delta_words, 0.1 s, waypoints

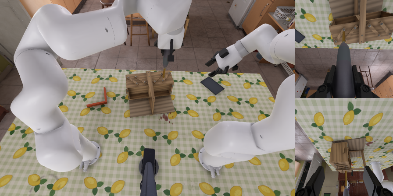R 353 542 556, -57 82 2, -3 0 -100, 75. L 96 419 553, 0 95 33, -100 0 1, 31. Camera 796, 0 83 55, 100 0 0

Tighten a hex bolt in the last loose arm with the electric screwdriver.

R right 0 L left 3 up 10 away 22 tipnear 1 close 30
